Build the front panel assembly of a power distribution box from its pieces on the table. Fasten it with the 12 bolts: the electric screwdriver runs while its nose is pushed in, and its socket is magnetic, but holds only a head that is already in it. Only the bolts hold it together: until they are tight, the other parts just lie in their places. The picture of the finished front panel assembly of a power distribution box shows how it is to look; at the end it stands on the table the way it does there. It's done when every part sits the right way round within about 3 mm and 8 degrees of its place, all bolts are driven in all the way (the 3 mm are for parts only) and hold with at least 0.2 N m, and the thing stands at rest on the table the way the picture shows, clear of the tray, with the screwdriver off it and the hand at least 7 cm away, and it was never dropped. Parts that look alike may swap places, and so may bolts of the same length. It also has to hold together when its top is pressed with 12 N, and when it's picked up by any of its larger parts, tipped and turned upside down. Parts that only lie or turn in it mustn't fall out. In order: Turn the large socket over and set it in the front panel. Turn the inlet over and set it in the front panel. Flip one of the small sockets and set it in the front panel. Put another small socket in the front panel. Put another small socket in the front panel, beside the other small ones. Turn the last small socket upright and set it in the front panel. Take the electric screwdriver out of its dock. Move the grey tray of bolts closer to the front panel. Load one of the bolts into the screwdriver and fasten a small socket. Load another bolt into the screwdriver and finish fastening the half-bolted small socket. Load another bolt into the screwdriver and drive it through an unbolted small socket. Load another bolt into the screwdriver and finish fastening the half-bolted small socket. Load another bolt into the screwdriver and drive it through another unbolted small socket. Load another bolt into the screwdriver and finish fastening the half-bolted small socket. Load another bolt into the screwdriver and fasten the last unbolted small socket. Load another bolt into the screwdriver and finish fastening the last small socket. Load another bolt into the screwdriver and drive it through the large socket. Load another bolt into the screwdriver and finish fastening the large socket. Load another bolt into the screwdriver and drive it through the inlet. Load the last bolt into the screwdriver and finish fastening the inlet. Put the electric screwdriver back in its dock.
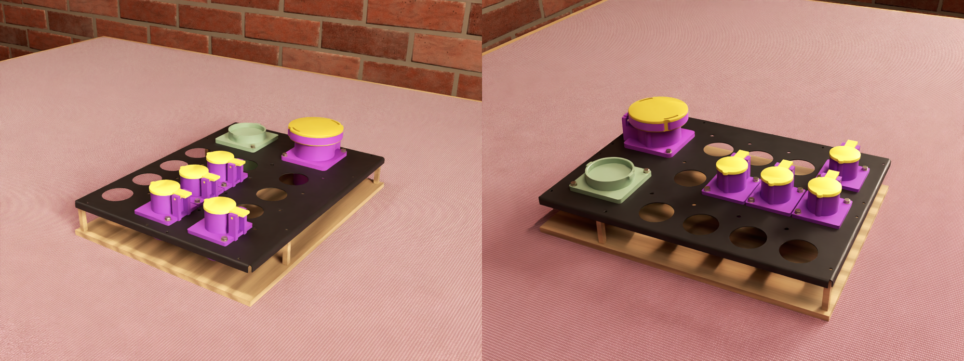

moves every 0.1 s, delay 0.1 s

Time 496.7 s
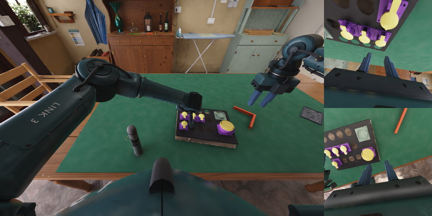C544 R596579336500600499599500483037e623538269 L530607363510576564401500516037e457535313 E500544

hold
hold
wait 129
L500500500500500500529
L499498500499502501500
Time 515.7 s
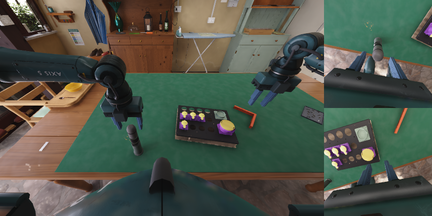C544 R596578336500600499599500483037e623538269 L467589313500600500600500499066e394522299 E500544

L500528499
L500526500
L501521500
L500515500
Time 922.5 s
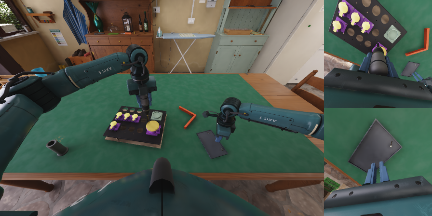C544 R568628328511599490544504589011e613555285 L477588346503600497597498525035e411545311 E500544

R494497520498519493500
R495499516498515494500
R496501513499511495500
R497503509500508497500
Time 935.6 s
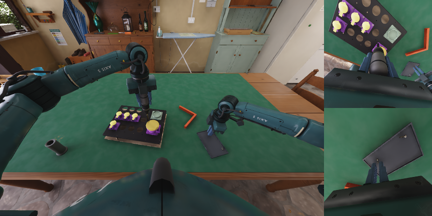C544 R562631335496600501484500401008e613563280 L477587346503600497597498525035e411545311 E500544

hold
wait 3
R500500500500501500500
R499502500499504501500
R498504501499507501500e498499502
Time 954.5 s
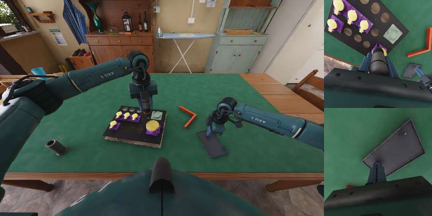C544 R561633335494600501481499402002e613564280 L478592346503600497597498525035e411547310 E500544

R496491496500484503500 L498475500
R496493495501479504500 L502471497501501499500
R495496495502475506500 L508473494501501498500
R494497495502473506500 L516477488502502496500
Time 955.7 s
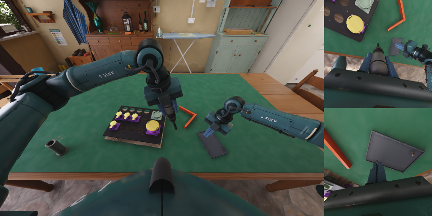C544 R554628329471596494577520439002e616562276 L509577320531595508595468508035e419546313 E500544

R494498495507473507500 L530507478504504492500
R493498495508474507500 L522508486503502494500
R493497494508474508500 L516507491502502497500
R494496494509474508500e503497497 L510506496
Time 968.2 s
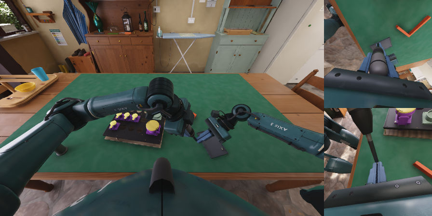C544 R538619318430569482475500597006e619568267 L522588312548587513532469589035e424565310 E500544

hold
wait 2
R502499500
R504498500500500498500 L499498500
R509499500500501495500 L498496499
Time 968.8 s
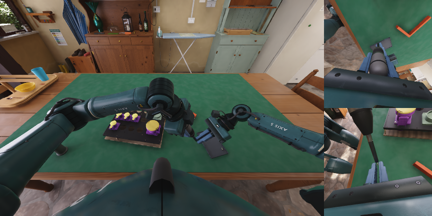C544 R538619318430569482475500597008e619568267 L522588312548587513532469589035e424565310 E500544

R514501500500503492512 L497495500
R521503499500504487500 L496493503500501501500
R526505499501505482500 L493492508501503502500
R532508499502507476500 L489491516502507505500
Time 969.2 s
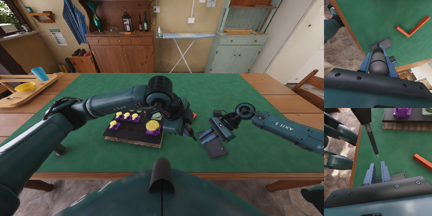C544 R545620318440579485479504598020e622563265 L521586313547587512534469589035e423563311 E500544

R535511498502508473500 L485492524504511507500
R537512497503509473500e504487498 L483492535504515510500
R535512498503510474500 L481494543505518512500
R531513498504509477500 L481495547505520514500
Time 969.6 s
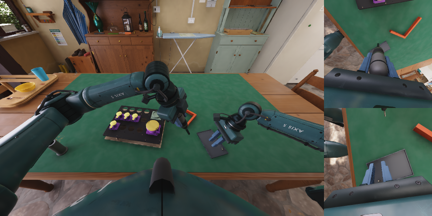C544 R560624317472596493493505600020e624559264 L514584325538592509552471580035e422556312 E500544

R526515498504507480500 L480497550505522515500
R520514498503505485500 L480495550503522514500
R513511499502503490500 L480494550502523514500
R507508499 L480495548502523513500
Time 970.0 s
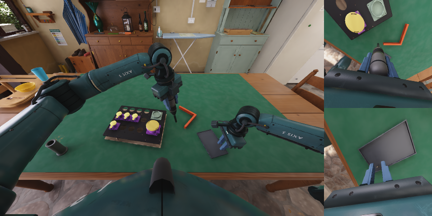C544 R570629316496600499504501600020e623559264 L507583343522597505577479561035e427548314 E500544

R503506499500500498500 L481498546501521512500
L484503539500518511500
L488506530500514509500
L492508520501510505500
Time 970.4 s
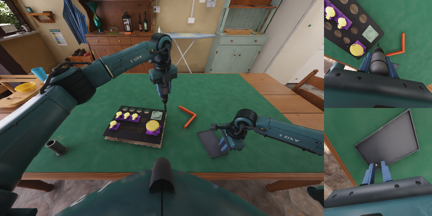C544 R572632316501600500505500600020e623560264 L498583363504600500594496532035e441540315 E500544

L495508513501506503500
L498508506
L500506502500501501500
hold
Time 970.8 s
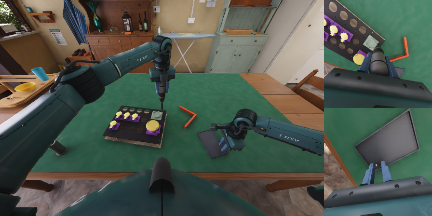C544 R572632316501600499505500600020e623560264 L496586367500600500597500525035e443541315 E500544

hold
hold
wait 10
R500501500500502500500
R499503500500505501500
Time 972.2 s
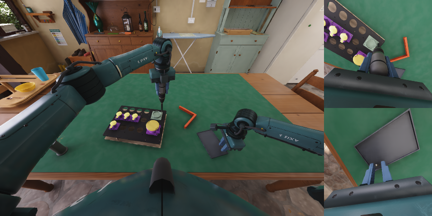C544 R572632316501600499505500600020e623560264 L497587367500600500597500525035e444541315 E500544

R499505500500505501500
R500505499500503500500
R500504499
R500503499
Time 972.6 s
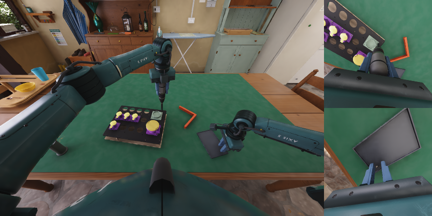C544 R571634315500600499510501599020e623561264 L497587367500600500597500525035e444541315 E500544

R500503500
R500503500
R500502500
R500502500
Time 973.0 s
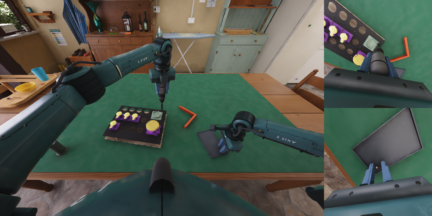C544 R571635315500600499510501599020e623561264 L497587367500600500597500525035e444541315 E500544

hold
R500502500
R500502499
R500500500
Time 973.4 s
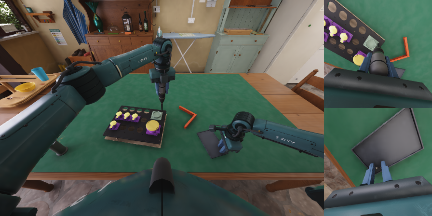C544 R571636316500600500510500599020e623561264 L497587368500600500597500525035e444541315 E500544

hold
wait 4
R500500499500500500480
hold
hold
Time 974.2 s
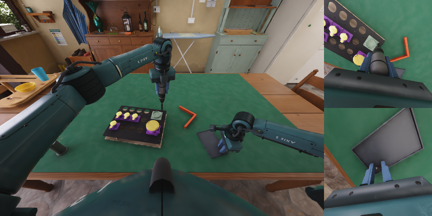C544 R571636315500600499510501599015e623561264 L497587367500600500597500525035e444541315 E500544

hold
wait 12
R499499500
R499497500
R497495501500501500500
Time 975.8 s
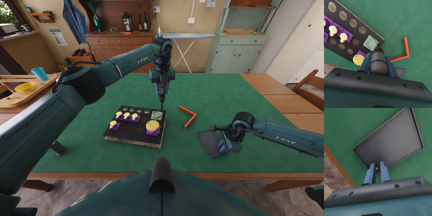C544 R571636315500600499510501599014e623561264 L497587367500600500597500525035e444541315 E500544

R493494504500504500500
R489495506500505500500
R489499507500505500500
R491503505500505500500
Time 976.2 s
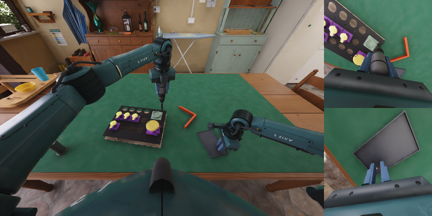C544 R568633317500600499515501599014e621563267 L497587367500600500597500525035e444541315 E500544

R495505502
R499505500
R500503500
R500501500
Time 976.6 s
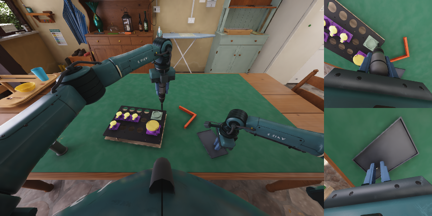C544 R566635318500600499519501598014e620564268 L497587368500600500597500525035e444541315 E500544

hold
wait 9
R500500500500500500515
R500500500500500500505
hold
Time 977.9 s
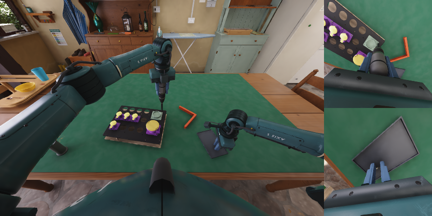C544 R566635318500600499519501598019e620564268 L497587367500600500597500525035e444541315 E500544

hold
R500499500
R501496500
R501493500500497500500
R501492500501493500500
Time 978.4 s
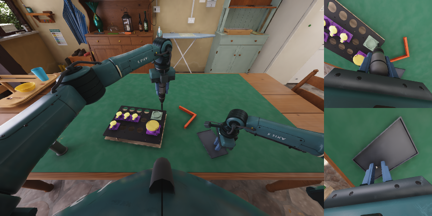C544 R567634318500600499517501598019e620564268 L497587367500600500597500525035e444541315 E500544

R501493500501487500490
R501495501501480499500
R501498501501475499500
R501499501501473500500
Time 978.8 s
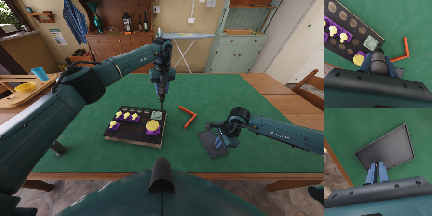C544 R567632319501600501491499600009e621562268 L497587367500600500597500525035e444541315 E500544

R501499501501472500500
R501500501501472499500
R501500501500472499500
R501500500500471499500
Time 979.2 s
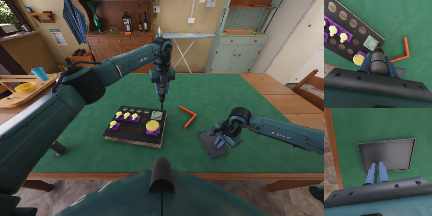C544 R567632319501600502452499588009e621561268 L497587367500600500597500525035e444541315 E500544

R501500501501472499500
R501500501501472499500
R501500501501472499500
R501500501501472499500
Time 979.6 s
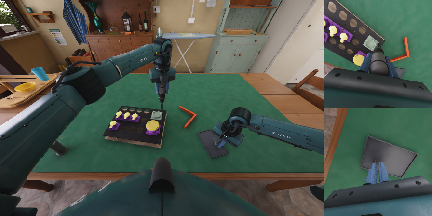C544 R567632319501600503421499561009e621561268 L497587367500600500597500525035e444541315 E500544

R501499501501472499500
R502499501500473499500
R502500500500477499500
R501501500501484499500
